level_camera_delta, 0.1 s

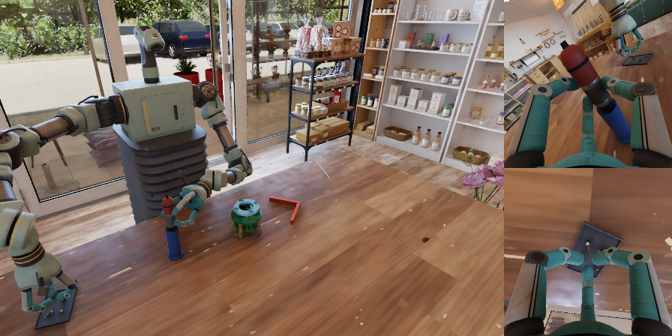R -514 653 533, 5 100 4, -98 6 -18, 14, tips 0 -15 133, 13 8 132, -13 7 132. L -243 545 743, -40 1 -91, -91 0 40, 32, tips 0 30 146, 19 -11 145, -18 -10 144. Base. Camera 1460, 0 46 89, 100 1 0

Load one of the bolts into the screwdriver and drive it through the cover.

R500503500500499500499t500500500i500500500m500500500 L500500500500500500485t500468483i490520491m513521489 B500500500
